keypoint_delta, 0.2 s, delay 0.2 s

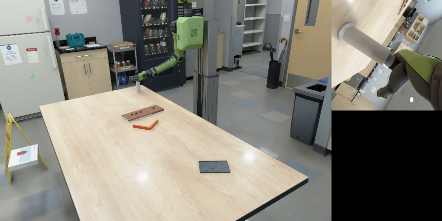R -345 642 2281, -99 7 14, -14 4 -99, 76, tips 15 2 124, 21 92 125, 4 92 125, -12 93 122. Base. Camera 778, -2 40 92, 100 4 0

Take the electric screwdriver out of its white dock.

R500500500491503435509497566t512536495i500453471m501461478r501469489 B500500500
